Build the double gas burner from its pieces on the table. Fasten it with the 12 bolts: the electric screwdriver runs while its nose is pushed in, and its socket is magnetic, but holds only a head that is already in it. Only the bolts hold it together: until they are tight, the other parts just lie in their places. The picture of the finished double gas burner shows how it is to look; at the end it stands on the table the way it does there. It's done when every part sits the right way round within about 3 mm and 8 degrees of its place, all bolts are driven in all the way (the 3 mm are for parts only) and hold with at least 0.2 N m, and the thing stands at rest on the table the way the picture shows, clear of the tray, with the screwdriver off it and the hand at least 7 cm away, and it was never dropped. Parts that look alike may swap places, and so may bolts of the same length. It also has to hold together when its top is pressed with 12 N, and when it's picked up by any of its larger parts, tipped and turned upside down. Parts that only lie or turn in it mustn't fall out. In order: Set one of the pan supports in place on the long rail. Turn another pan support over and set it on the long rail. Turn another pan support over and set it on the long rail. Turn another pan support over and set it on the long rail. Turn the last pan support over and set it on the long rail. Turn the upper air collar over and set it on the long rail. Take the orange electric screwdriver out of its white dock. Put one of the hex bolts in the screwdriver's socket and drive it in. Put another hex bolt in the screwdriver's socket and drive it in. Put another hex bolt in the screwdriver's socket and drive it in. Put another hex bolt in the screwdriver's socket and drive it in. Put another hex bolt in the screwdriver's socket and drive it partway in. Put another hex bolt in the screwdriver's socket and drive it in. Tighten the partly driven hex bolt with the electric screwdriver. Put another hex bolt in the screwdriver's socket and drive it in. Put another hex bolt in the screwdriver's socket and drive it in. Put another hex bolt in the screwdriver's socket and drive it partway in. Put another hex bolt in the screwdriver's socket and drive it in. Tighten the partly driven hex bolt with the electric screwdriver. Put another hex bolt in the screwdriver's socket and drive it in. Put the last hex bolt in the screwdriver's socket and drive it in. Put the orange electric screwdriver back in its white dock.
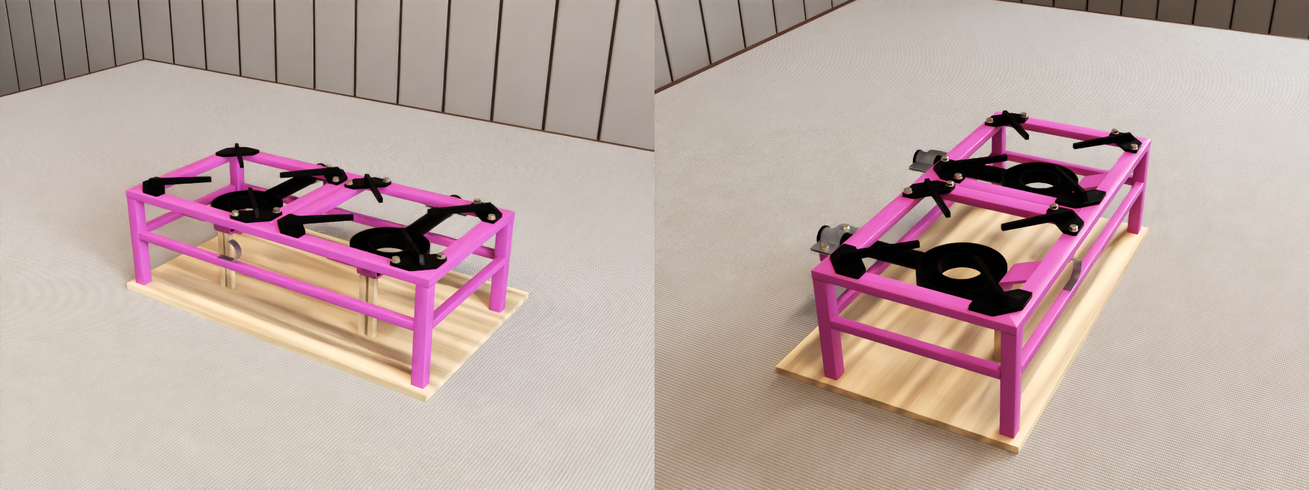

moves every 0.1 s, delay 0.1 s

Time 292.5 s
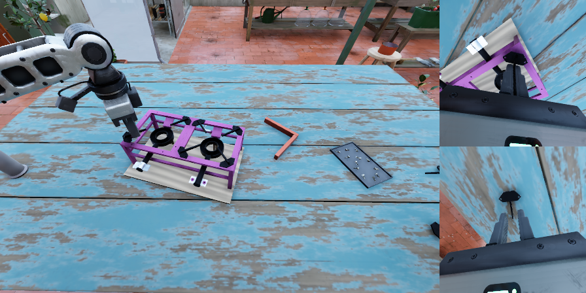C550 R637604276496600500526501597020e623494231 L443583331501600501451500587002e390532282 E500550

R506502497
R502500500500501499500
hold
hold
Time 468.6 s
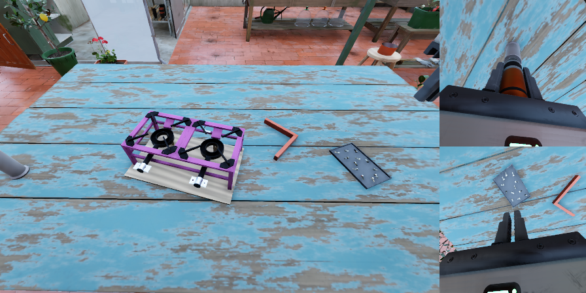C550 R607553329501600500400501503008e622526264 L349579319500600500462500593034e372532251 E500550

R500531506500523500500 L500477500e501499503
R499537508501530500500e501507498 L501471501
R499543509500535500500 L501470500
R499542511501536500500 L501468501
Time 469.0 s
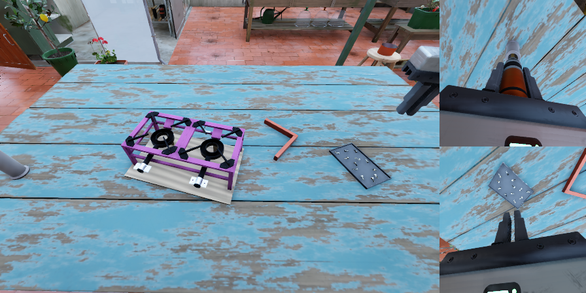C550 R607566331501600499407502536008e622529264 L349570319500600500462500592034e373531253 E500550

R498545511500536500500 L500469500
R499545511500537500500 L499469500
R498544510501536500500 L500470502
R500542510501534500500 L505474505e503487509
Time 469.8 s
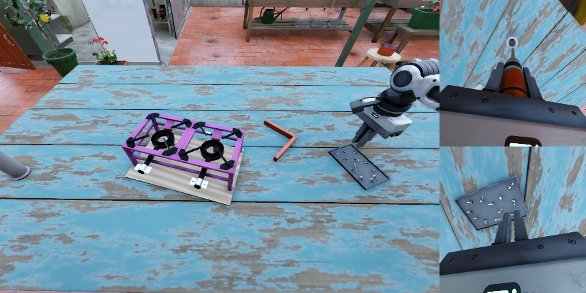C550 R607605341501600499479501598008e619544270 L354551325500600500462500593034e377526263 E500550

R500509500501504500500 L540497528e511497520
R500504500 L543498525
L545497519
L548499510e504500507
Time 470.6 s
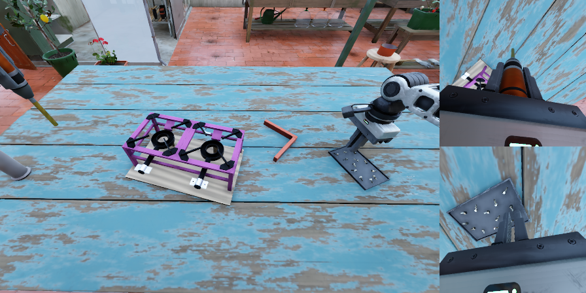C550 R607610342501600499487501599008e618546271 L392550339500600500462500593034e383526274 E500550

L554498492e504486503
L555498493e506482506
L554498493e509484510
L553498493
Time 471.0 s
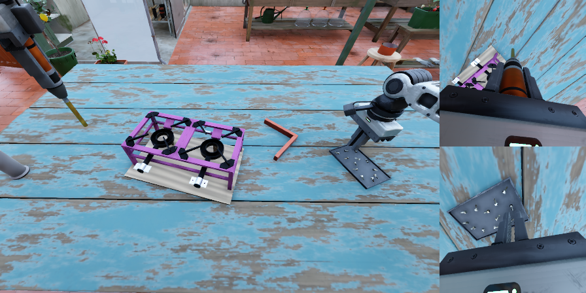C550 R606606340501600499487501599008e617543269 L414546334500600500462500593034e383516273 E500550

L554498493
L555498494e519488519
L555499494e522483519
L554498494
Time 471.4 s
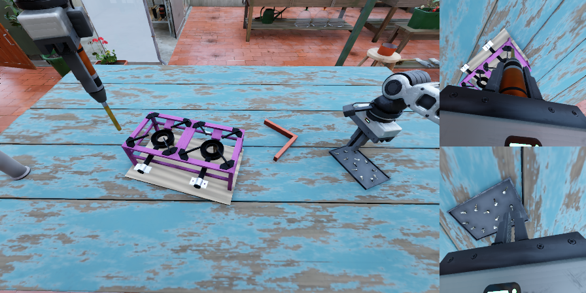C550 R607609341501600499487501599008e618546271 L439549332500600500462500593034e391515282 E500550

L553497493
L553496494
L552496494e533490520
L552496493
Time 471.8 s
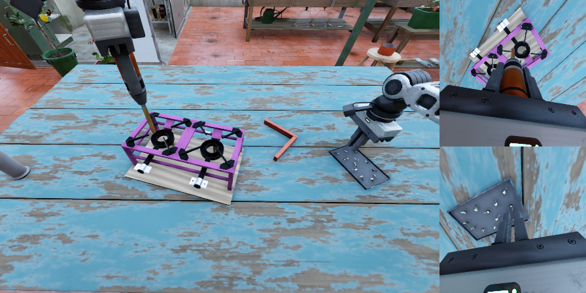C550 R607609341501600499487501599008e618546271 L462548330500600500462500593034e403511292 E500550

L552495492
L552496491
L553498491e541491513
L554498492
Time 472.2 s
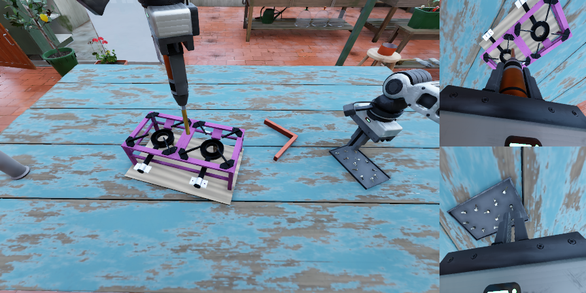C550 R607609342501600499487501599008e618546271 L484546326500600500462500593034e419507299 E500550

L554498492
L554498492
L552498493
L546498494e543495499
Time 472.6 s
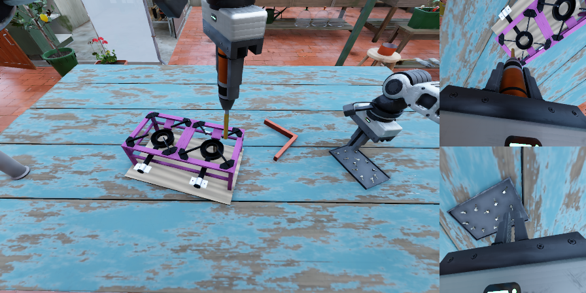C550 R607609342501600499487501599008e618546271 L507546323500600499462501593034e439504303 E500550

L538499494
L527499496
L517499498
R500500500 L508498499
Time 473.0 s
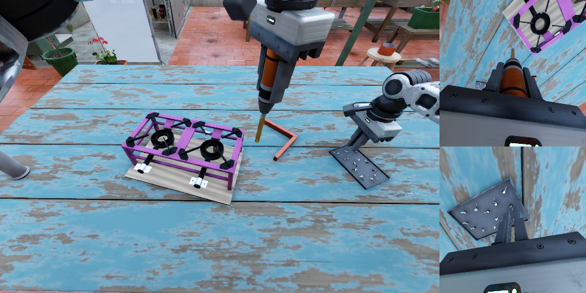C550 R607609342501600499487501599008e618546271 L524546320500600500462500593034e455504303 E500550

hold
L500499500
hold
hold
hold
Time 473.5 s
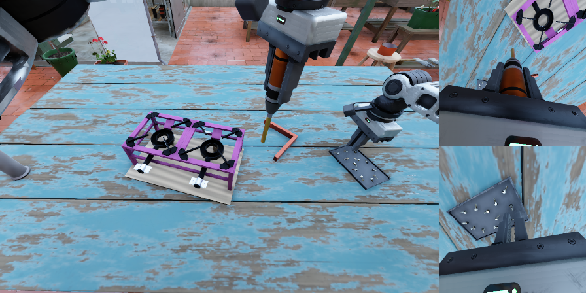C550 R607609342501600499487501599008e618546271 L526546320501600500462500593034e457504302 E500550

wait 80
R500503500
R501505500
R501508499500501500500
R500510499
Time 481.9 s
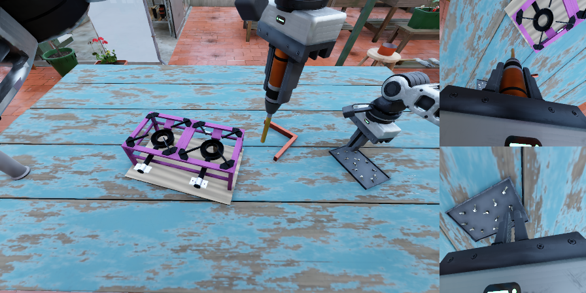C550 R607611342501600500487501599008e618546271 L526546320501600500462500593034e457504302 E500550

R500509500500501500500
R500507501
R501505500
R500504499
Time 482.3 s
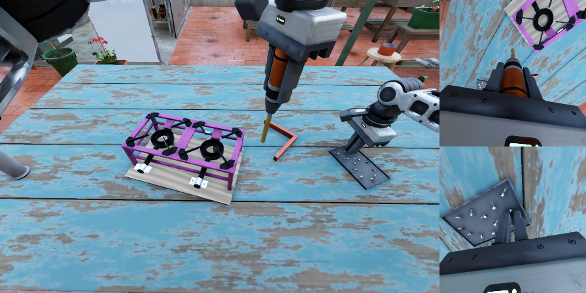C550 R607614342501600499488501599008e617548271 L526546320501600500462500593034e457504302 E500550

hold
R500501500500500500492
hold
hold
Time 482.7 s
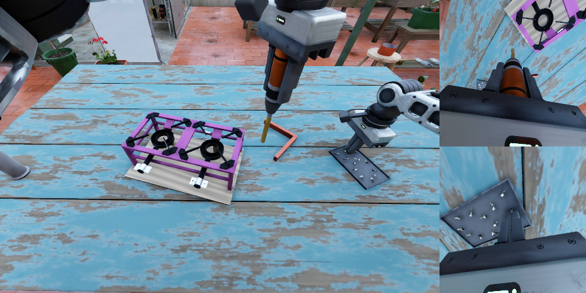C550 R607615342501600500488501599002e617548271 L526546320501600500462500593034e457504302 E500550

hold
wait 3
Re496517497
hold
hold
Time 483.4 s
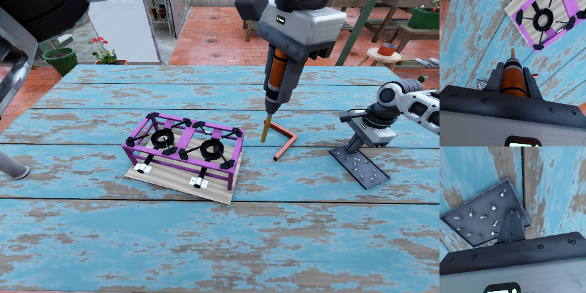C550 R607615342501600500488500599002e616551271 L526546320501600500462500593034e457504302 E500550

hold
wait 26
R500501499
R500498499 L501502501
R498495498499500501500 L501504501
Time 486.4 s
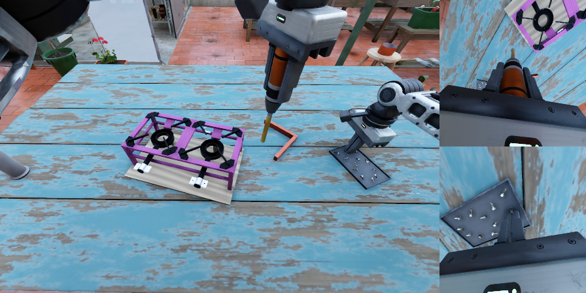C550 R606612340501600500488500599002e615550269 L525543319501600500462500593034e456501301 E500550

R491490498498499504500 L501506501
R482487496497498508500 L501506501
R470487492496498513500 L501506501
R460489489494497518500 L500504500
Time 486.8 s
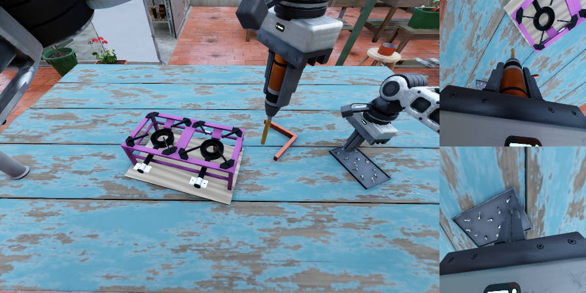C550 R601608339493600496486503599002e615549269 L525546319501600500462500593034e456503301 E500550

R452490487493496522500
R448489486492496524500
R446489485492496525500 L500499500
R446489485493496525500
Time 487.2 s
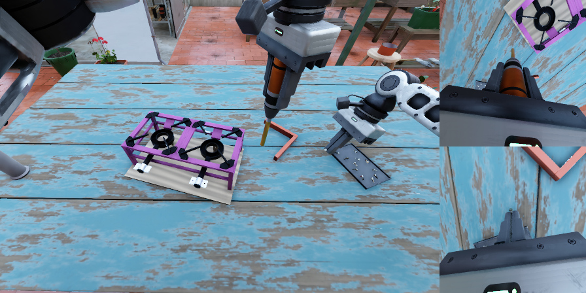C550 R580603333462591485479508598002e613552270 L525547319501600500462500593034e456503301 E500550

R445489486494497526500e492512501
R445488487494497526500
R446488488494497526500
R447488487494497525500
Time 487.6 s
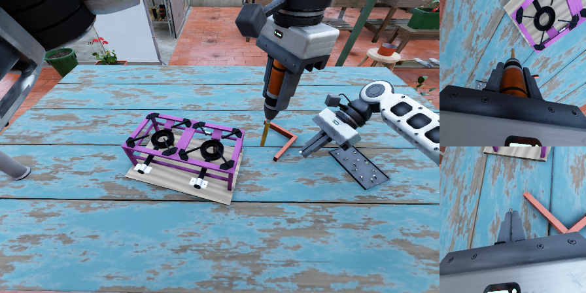C550 R558602328432569475472507596002e611560272 L526550321501600500462500593034e457506303 E500550

R448487487494497525500
R450486488495498525500
R456488489496499522500
R463491490496499518500
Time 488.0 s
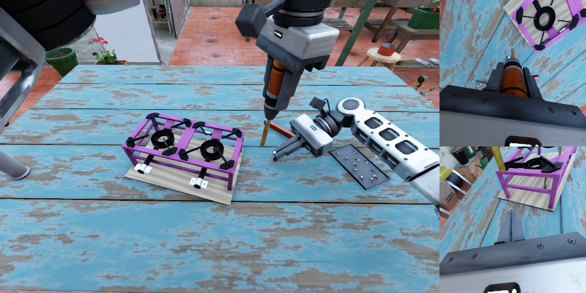C550 R536596323413538468466503594002e604569272 L526550321501600500462500593034e457506303 E500550

R474494493497500513500
R483496496498500509500
R492498498
hold
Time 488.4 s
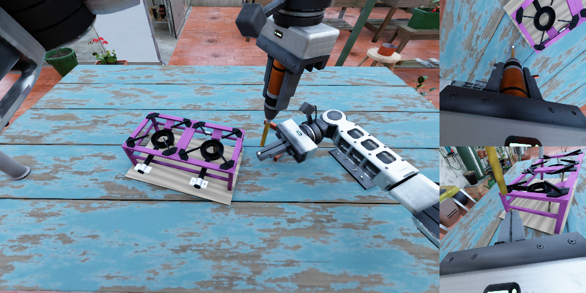C550 R525593320408521466465501594002e599576271 L527550321501600500462500593034e457506303 E500550

hold
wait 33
L500501500
L499507500
L497514500
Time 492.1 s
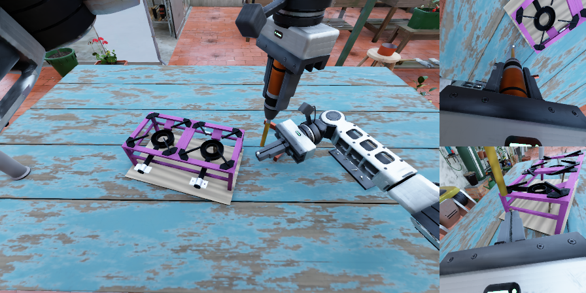C550 R525594320408521466465501594002e598576271 L527550321501600500462500593034e457506303 E500550

L497515500
L498512500
R500499500 L499508500
L499505500
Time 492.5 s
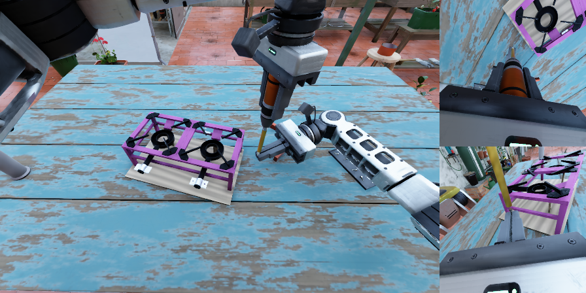C550 R525594320408521466465501594002e598576271 L526556321501600500462500593034e455509304 E500550

L500502500500497500500
L500502500500494500500
L500501500500491500500
L500501500500489500500
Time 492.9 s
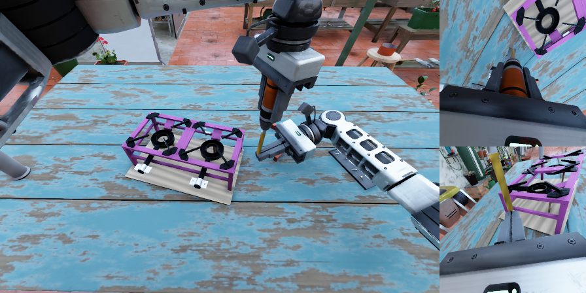C550 R525594320409522466465501594002e598576271 L526558321501600500458501591034e455510305 E500550

L500501500500488500500
L500501500500488500500
L500501500500488500500
L500501500500488500500
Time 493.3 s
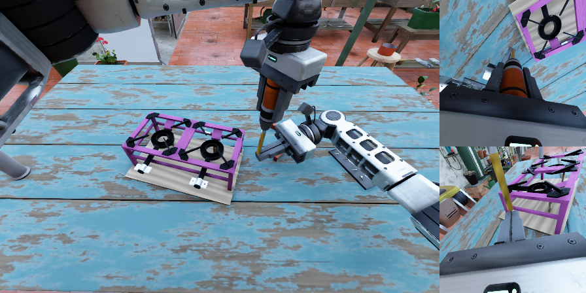C550 R525594320409522466465501594002e598576271 L526558321501600500444501583034e455510304 E500550

L500501500500488500500
L500501500500488500500
L500501500500488500500
L500501500500488500500
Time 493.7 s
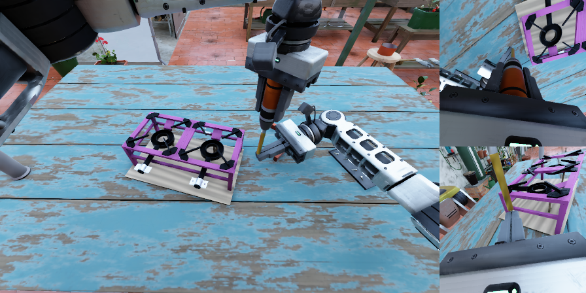C550 R525594321409522466465501594001e598576271 L525558321501600500430501571034e455509304 E500550

L500501500500487500500
L500501500500488500500
L500501500500488500500
L500501500500488500500
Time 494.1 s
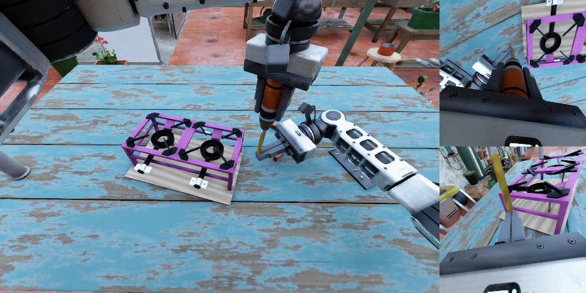C550 R525594321409522466465501594001e598576271 L525558321501600500418501557034e455509304 E500550

L500501500500488500500
L500501500500488500500
L500501500500488500500
L500501500501488500500
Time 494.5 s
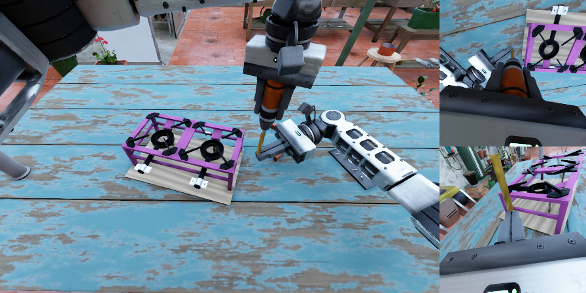C550 R525594321409522466465501594002e598576271 L525558321501600499409501542034e455509304 E500550

L500501499501488500500
L499500500500488500500
L499500500500488500500
L500501500500488500500
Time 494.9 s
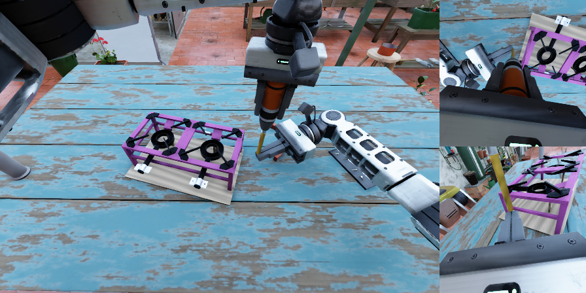C550 R525594321409522466465501594001e598576271 L525558321501600500403501525034e455509304 E500550

L500501500500488500500
L500501500500488500500
L500500500500488500500
L500500500500489500500
